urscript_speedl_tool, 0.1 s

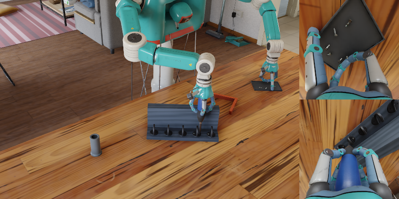R 214 794 1157, 1 100 0, -3 0 100, 28, tips 0 -20 123, 20 0 122, 0 21 123, -22 0 122. L 652 931 1635, 0 100 0, -100 0 -1, 0, tips 0 6 111, 86 0 117, 0 -5 111, -86 0 117. Base. Camera 1702, 0 54 84, 100 0 0

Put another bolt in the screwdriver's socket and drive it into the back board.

speedl(in_tool([0.000, 0.000, 0.000, 0.00, 0.00, 0.00]), a=5) # right
rq_move(228) # right
set_thumb([0.000, 0.000, 0.000]) # right
set_index([0.000, 0.000, 0.000]) # right
set_middle([0.000, 0.000, 0.000]) # right
set_ring([0.000, 0.000, 0.000]) # right
speedl(in_tool([0.001, 0.004, -0.025, 0.00, 0.00, 0.00]), a=5) # left
rq_move(255) # left
set_thumb([0.000, 0.000, 0.000]) # left
set_index([-0.016, 0.000, 0.008]) # left
set_middle([0.000, 0.000, 0.000]) # left
set_ring([0.015, 0.000, 0.007]) # left
set_base([0.000, 0.000, 0.00])
